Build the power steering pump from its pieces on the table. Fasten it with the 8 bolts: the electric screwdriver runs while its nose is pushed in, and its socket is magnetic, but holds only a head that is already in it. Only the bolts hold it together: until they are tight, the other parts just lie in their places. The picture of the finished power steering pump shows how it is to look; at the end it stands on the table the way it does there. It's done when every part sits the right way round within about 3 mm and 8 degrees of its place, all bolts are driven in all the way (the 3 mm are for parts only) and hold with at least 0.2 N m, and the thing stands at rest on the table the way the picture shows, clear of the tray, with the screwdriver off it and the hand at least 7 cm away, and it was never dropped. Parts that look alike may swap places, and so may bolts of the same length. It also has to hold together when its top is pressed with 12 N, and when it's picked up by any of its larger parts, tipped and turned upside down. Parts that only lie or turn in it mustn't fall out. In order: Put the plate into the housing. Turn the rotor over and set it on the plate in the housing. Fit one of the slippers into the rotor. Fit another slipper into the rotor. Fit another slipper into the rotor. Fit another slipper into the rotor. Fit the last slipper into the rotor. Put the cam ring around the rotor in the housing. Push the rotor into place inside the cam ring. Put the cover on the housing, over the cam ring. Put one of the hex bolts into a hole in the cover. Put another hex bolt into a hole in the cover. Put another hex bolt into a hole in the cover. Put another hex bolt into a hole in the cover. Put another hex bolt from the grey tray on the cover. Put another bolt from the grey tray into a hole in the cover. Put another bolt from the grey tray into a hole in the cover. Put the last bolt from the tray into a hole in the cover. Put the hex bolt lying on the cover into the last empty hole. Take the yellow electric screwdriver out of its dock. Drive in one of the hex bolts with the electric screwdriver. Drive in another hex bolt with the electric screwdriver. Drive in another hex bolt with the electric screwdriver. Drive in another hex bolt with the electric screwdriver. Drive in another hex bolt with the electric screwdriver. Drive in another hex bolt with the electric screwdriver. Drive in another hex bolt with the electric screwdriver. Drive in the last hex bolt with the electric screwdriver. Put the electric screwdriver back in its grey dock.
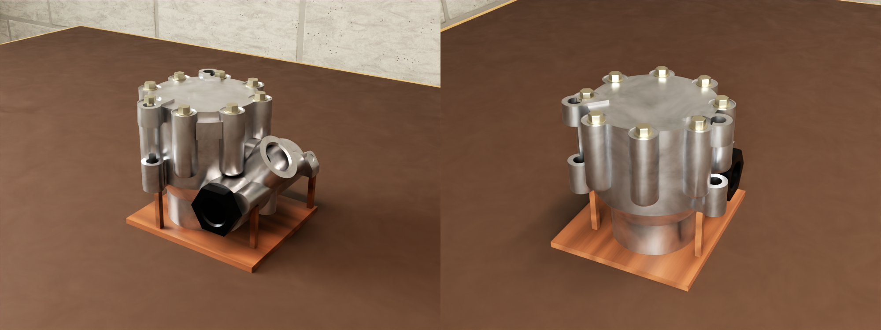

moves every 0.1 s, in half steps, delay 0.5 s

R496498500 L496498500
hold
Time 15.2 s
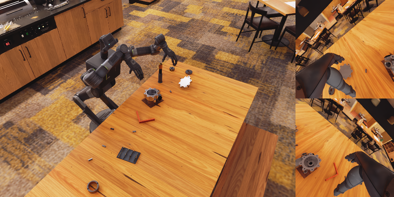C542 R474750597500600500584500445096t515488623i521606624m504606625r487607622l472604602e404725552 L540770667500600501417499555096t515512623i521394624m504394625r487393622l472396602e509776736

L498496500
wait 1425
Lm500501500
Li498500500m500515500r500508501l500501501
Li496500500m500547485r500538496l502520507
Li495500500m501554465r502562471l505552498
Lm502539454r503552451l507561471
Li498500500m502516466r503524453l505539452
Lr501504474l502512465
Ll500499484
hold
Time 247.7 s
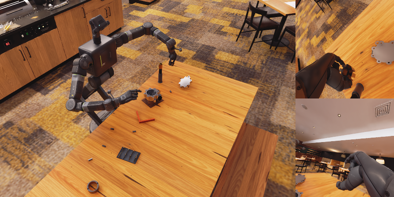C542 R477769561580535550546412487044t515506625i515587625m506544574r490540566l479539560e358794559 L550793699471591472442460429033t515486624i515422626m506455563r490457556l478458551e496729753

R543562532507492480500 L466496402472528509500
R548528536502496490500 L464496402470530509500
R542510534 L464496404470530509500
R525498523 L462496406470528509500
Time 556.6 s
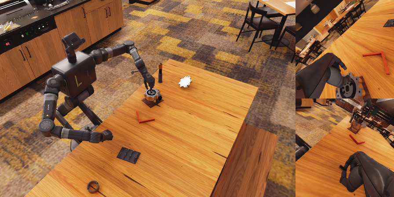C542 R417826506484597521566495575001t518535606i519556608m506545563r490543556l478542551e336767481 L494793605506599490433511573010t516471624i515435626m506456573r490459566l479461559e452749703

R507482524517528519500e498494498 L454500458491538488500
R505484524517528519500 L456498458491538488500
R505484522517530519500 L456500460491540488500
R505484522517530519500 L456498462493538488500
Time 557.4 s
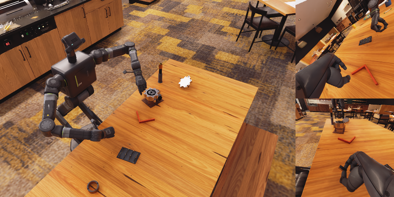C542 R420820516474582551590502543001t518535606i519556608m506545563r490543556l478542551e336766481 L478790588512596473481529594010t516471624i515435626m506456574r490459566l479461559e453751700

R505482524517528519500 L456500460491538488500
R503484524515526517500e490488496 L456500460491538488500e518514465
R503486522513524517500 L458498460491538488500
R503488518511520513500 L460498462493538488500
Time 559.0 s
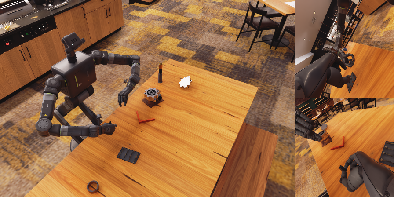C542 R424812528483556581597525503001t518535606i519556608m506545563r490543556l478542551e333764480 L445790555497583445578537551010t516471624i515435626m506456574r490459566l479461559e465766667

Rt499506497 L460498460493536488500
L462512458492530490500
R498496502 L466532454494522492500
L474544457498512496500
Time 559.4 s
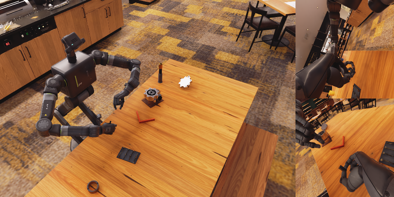C542 R424812528483556581597525503001t518535606i519556608m506545563r490543556l478542551e333764480 L437790546489580442591532527010t516471624i515435626m506456574r490459566l479461559e465770653

Rt501505498 L482542465
L491530480
L496514494498500500500
hold
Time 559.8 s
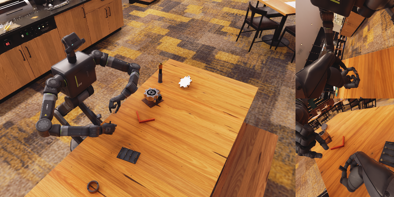C542 R424812528483556581597525503000t517535606i519556608m506545563r490543556l478542551e332764479 L430793537482578441596527505010t516471624i515435626m506456574r490459566l479461559e464771639

hold
hold
hold
hold
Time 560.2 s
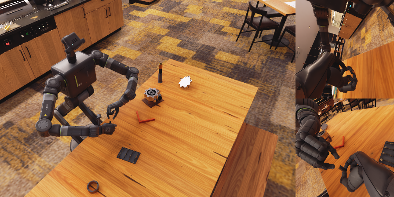C542 R424812528483556581597525503000t517535606i519556608m506545563r490543556l478542551e332764479 L427799532481579441597526503010t516471624i515435626m506456574r490459566l479461559e461774633

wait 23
L498502502500498500500
L494512502498494502500
L490522502496492504500
L488526499496492504500
L490522496e494510502
L494518492
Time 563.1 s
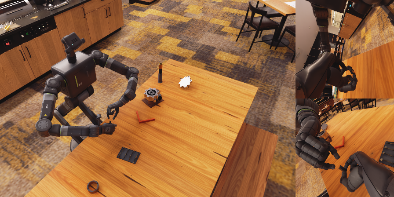C542 R424812528483556581597525503000t517535606i519556608m506545563r490543556l478542551e332764479 L427799532481578441597526503010t516471624i515435626m506456574r490459566l479461559e461774634

L496512492
L498508496
hold
hold
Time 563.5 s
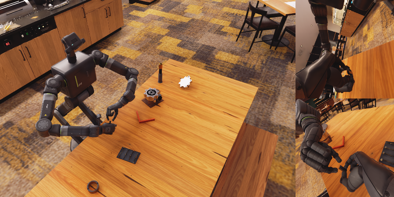C542 R424812528483556581597525503000t517535606i519556608m506545563r490543556l478542551e332764479 L425804531482577438596528507010t516471624i515435626m506456574r490459566l479461559e460778635

Lt499497501i500505500
Lt499496500i500506500
Lt500495500i501506500
Lt500495500i501506500
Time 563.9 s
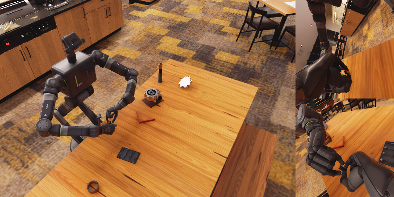C542 R424812528483556581597525503000t517535606i519556608m506545563r490543556l478542551e332764480 L425806530482577438596528507010t516471624i515435626m506456574r490459566l479461559e460778634

Lt500496500i500502500
Lt500495500
Lt500497499i501506498
Lt501494498i502511497m500500498r500500498l500500498
Lm500500497r500500497
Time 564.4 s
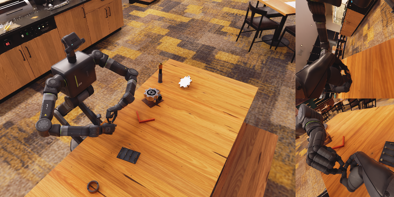C542 R424812528483556581597525503000t518535606i519556608m506545563r490543556l478542551e332764480 L425806530482577438596528507002t515465624i516441626m506456574r490459566l479461559e460778634

Lt501493498m500500497r500500497l501500497
Lm500500497r500500497
Lm500500497r500500497l501499498
Lm500500497r500500497l500500498
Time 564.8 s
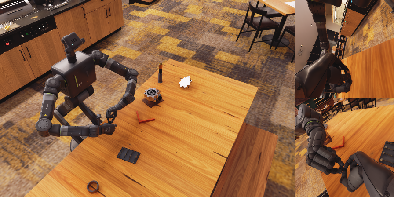C542 R424812528483556581597525503000t518535606i519556608m506545563r490543556l478542551e332764480 L425806530482577438596528507000t515464625i516442626m506456574r490459565l479461559e460778634

Lm500500497r500500497l500500498
Lm500500497l500500498
Lm500500497r500499498
Rt500505498 Lm500499498l500499499
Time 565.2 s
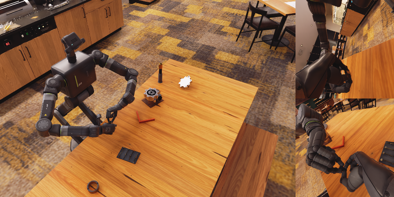C542 R424812528483556581597525503000t518535606i519556608m506545563r490543556l478542551e332764480 L425806530482577438596528507000t515464625i516443626m506456569r490459561l480461556e460778634

hold
Lr499499499
Ll500499500
hold
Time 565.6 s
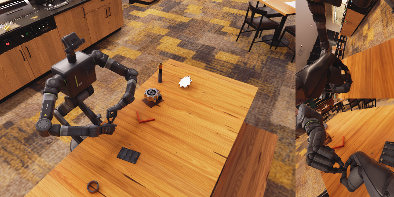C542 R424812528483556581597525503000t518535606i519556608m506545563r490543556l478542551e332764480 L425806530482577438596528507000t515464625i516443626m506456565r490459558l479460553e460778634

hold
Lt501492497
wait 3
Li501510497
hold
hold
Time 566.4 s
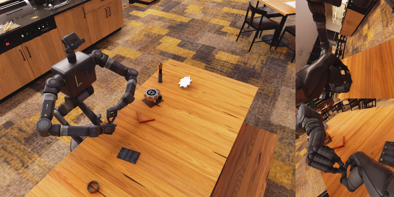C542 R424812528483556581597525503000t518535606i519556608m506545563r490543556l478542551e332764480 L425806530482577438596528507000t515464624i516443626m506455565r490458557l479459552e460778634

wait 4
Lt500493498
hold
hold
hold
L500498502
hold
hold
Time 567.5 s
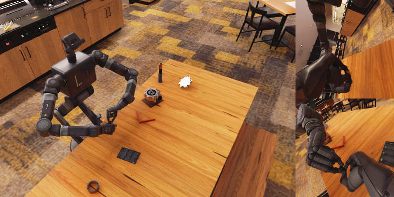C542 R424812528483556581597525503000t518535606i519556608m506545563r490543556l478542551e332764480 L425806530482577438596528507000t515464624i516443626m506455565r490458557l479459552e460778634

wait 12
Rt500504498i501495497
Rt500501499i500499499
R498498502t500499500i500501500
Rt500498500i500501500
R498498500t500497501i500502500
R500496494t500497500 Lt501493498
R501492482t500494500i499507499m500499502r500499502l500499501 L500496504
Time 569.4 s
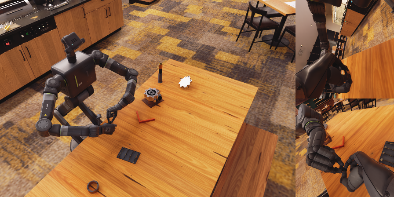C542 R424812528483556581597525503000t518535606i519556608m506545563r490543556l478542551e332764480 L425806530482577438596528507000t515464624i516443626m506455565r490458557l479459552e460778634

R504486466t500497500i499508499m500499506r500498504l501498503 L500490508
R506480452i499505500m500498507r500499503l501498506 L501480514
R508476448m500500506r500499506l500500504 L505470524
R506470448498500500500i500499500m500500505l500500502 L511462533500498502500
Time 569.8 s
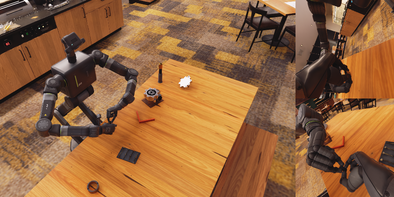C542 R424812528483556581597525503004t517532607i518559608m506545563r490543556l478542551e332764480 L425806530482577438596528507000t515464624i516443626m506455565r490458557l479459552e460778634

R492466456490502500500i500499500r500499505l500500502 L516458535500490504500
R476460459480502497500r500500502 L522456533502480506500
R460454458472504495500m500501501r500500502l500500502 L528452535504472510500
R454448452468504495500 L532444540505468512500e517468563
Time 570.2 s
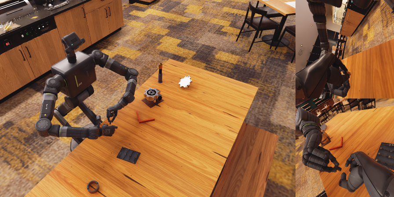C542 R425809520483556581597525503011t517529606i517566608m506543570r490541560l479539555e333763479 L425804531483577438596528507000t515465624i516444626m506455565r490458557l479459552e461777636

R448444446466504494500 L536438544505464514500
R448442446464504496500 L536436546505462514500
R449440444462504496500l501499501 L538436550505462514500
R449438444462504496500 L536440550503462514500
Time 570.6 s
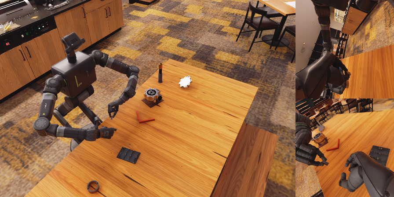C542 R422803511484563576597524500010t517529607i517565608m506543573r490540565l478540558e327758478 L429796537486577437594530516000t515465624i516444626m506455565r490458557l479459552e463774645

R447442439462504494500 L538450548503462514500e501456574
R445444439464504494500 L538462546505462514500
R445444439464504494500 L540478546505462514500
R447444441464504496500 L540490548505462514500
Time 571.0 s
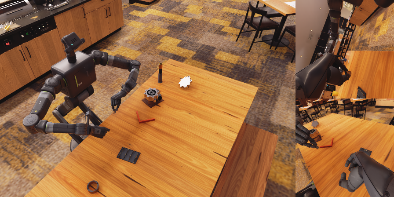C542 R413793499489579560598520491011t517529607i517565608m506544574r490540566l478540559e315750478 L436785545494578438584538540000t515465624i516444626m506455565r490458557l479459552e466767660

R449444444462504496500 L542496546505462514500
R452446448464504496500 L540496546505462514500
R458450452466504494500 L540498544505462514500
R462458458472502497500 L540498546505462514500
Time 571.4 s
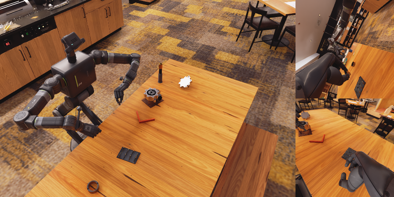C542 R402783486494592538598513484011t517529607i517565608m506544574r490540566l479539560e303745480 L444776554502580440567543561000t515465624i516444626m506455565r490458557l479459552e465759674

R470466467476502497500 L542498546505462514500
R477474477482502499500 L542498546505462512500
R486486489 L542498544505462512500
L542498544505460514500
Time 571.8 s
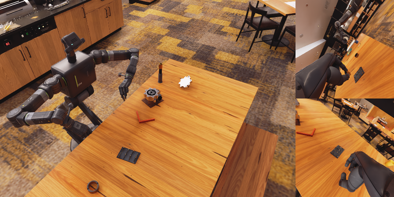C542 R393773474498599515598505479011t517529607i517565608m506544574r490540566l479539560e295743483 L452775563509583445544546577000t515465624i516444626m506455565r490458557l479459552e462754686

R500498500 L540498544505460514500
L540498544505462514500
L542496544505462514500
R502498502 L544496542505460514500
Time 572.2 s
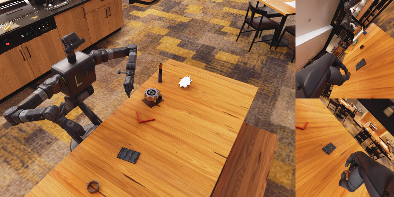C542 R387767467500600500597500477011t517529607i517565608m506544574r490540566l479539560e291742485 L460775572515586451519546587000t515465624i516444626m506455565r490458557l479459552e457751695

L542496542505460514500
L540496542505462514500
L542498544505462514500
L544500544505462514500
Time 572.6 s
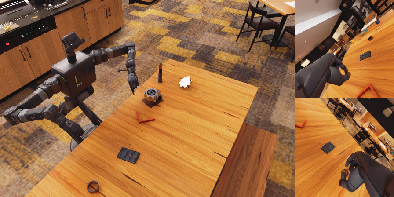C542 R387767466500600500597500477011t517529607i517565608m506544574r490540566l479539560e291742485 L468775581519589458491544589000t515465624i516444626m506455565r490458557l479459552e453750701

L546500544505462514500
L544498544505462512500e496488506
Re498498502 L544498544507460512500
L542500544505460514500
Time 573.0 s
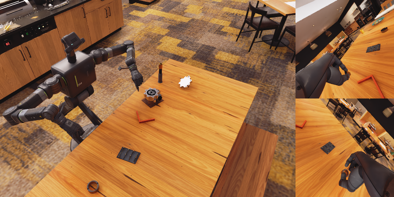C542 R387767466500600500597500477011t517529607i517565608m506544574r490540566l479539560e291742485 L476775589520592467463538585000t515465624i516444626m506455565r490458557l479459552e451748704

L542508542505462514500
R500502500500500500500 L542524544505462514500
L544536542505462514500
L542546542505462514500
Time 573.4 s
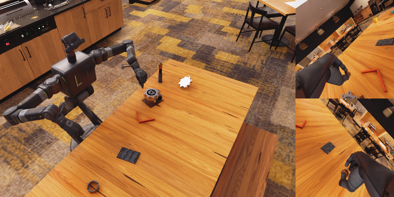C542 R387767466500600500597500477011t517529607i517565608m506544574r490540566l479539560e291742485 L485775598519595475439531573000t515465624i516444626m506455565r490458557l479459552e449746706

L542556544507462514500
R500498502 L542560546507462512500
L540562544505462512500
L540562540505462512500
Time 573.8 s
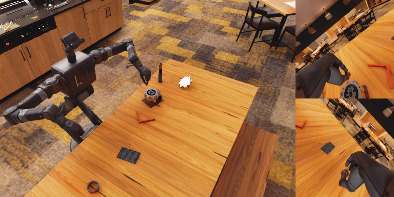C542 R387767466500600500597500477011t517529607i517565608m506544574r490540566l479539560e291742485 L493778607514597483420522555000t515465624i516444626m506455565r490458557l479459552e449746706

L538560536505466512500
L533558530506472510500
L519552519504482506500
L508542508
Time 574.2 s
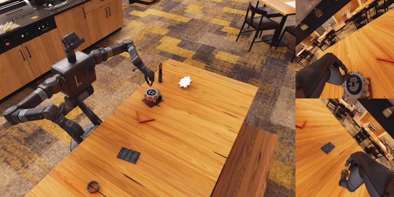C542 R387767466500600500597500477011t517529607i517565608m506544574r490540566l479539560e290742485 L501789616509599490406512533000t515465624i516444626m506455565r490458557l479459552e450748705

L500524502
hold
hold
L500498500
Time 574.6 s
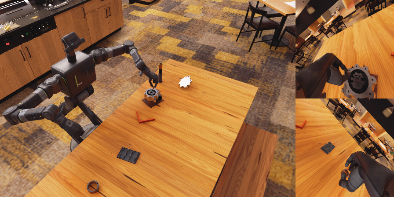C542 R387767466500600500597500477011t517529607i517565608m506544574r490540566l479539560e290742485 L508801622502600494401503512000t515465624i516444626m506455565r490458557l479459552e452751702

hold
hold
hold
hold
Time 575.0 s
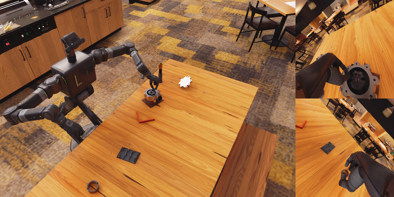C542 R387767466500600500597500477011t517529607i517565608m506544574r490540566l479539560e290742485 L508805623502600495401503511000t515465624i516444626m506455565r490458557l479459552e452752702

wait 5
Lt502493498
hold
hold
Lt500492498
hold
hold
Lt501492498
